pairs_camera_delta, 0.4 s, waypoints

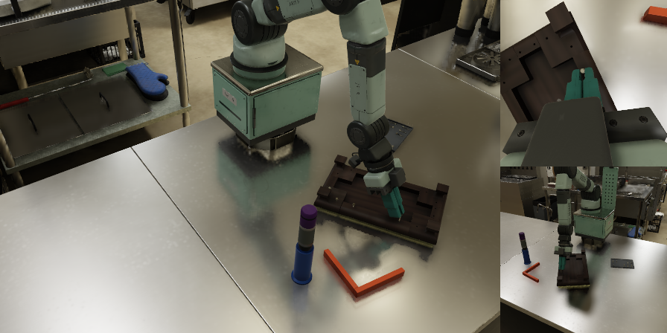R 358 108 1135, 38 87 31, -67 49 -55, 6. Camera 882, 0 -76 -65

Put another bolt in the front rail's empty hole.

position x=+0 y=+2 z=+2 rotation rx=+0.0 ry=+1.5 rz=+1.3 grip=-6
